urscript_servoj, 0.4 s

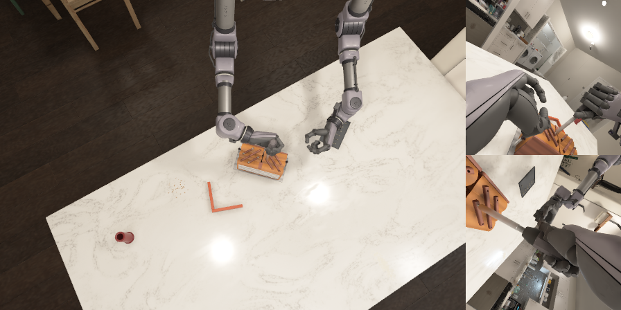R joints 4 3 76 -99 67 1, 513 -51 260, 84 48 -25, -51 86 -8, 0, tips 64 97 78, 20 33 76, 5 29 63, -10 28 60, -27 40 71. L joints -11 3 92 96 -40 -18, 435 68 199, 22 -96 -16, -97 -21 -7, 2, tips 15 -34 108, 22 -58 110, 5 -44 74, -11 -41 66, -27 -38 59. Torso joints 630. Base. Camera 820 -215 1358, -29 0 -96, 2 100 0
servoj([0.0718, 0.0456, 1.3343, -1.7215, 1.1692, 0.0134]) # right
rq_move(255) # right
set_thumb([0.064, 0.097, 0.078]) # right
set_index([0.020, 0.033, 0.076]) # right
set_middle([0.005, 0.029, 0.063]) # right
set_ring([-0.010, 0.028, 0.060]) # right
set_little([-0.027, 0.040, 0.071]) # right
servoj([-0.2004, 0.0464, 1.6066, 1.6842, -0.6983, -0.3128]) # left
rq_move(251) # left
set_thumb([0.015, -0.034, 0.108]) # left
set_index([0.022, -0.058, 0.110]) # left
set_middle([0.005, -0.044, 0.074]) # left
set_ring([-0.011, -0.041, 0.066]) # left
set_little([-0.027, -0.038, 0.059]) # left
set_torso([0.630])
set_base([0.000, 0.000, 0.0000])

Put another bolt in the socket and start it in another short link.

servoj([0.0719, 0.0445, 1.3270, -1.7221, 1.1680, 0.0079]) # right
set_thumb([0.065, 0.095, 0.080]) # right
set_index([0.020, 0.033, 0.072]) # right
set_middle([0.005, 0.031, 0.059]) # right
set_ring([-0.010, 0.030, 0.057]) # right
set_little([-0.028, 0.040, 0.070]) # right
servoj([-0.2017, 0.0464, 1.6080, 1.6842, -0.6983, -0.3129]) # left
set_thumb([0.016, -0.035, 0.108]) # left
